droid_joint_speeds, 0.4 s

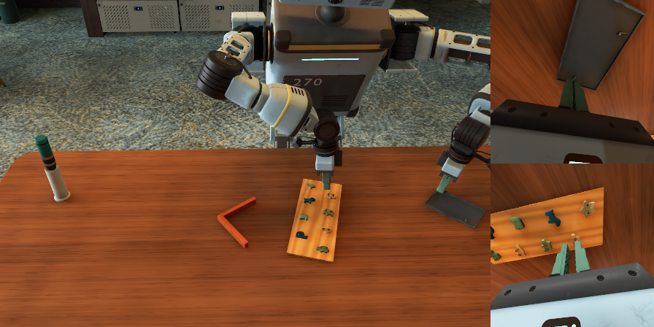R joints 131 18 -117 112 -89 56 15, 422 -21 65, 3 14 -99, -97 24 1, 12. L joints 127 67 -119 117 -91 67 100, 420 331 39, -4 -9 -100, 79 -61 2, 2. Torso joints 380. Base. Camera 1353 -278 893, -78 1 -63, 2 100 0

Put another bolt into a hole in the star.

[-0.02, 0.16, 0.00, 0.02, 0.01, -0.16, -0.23, 0.89, -0.09, -0.15, 0.11, -0.01, 0.14, -0.18, -0.80, 1.00, 0.010, 0.000, 0.000, 0.000]
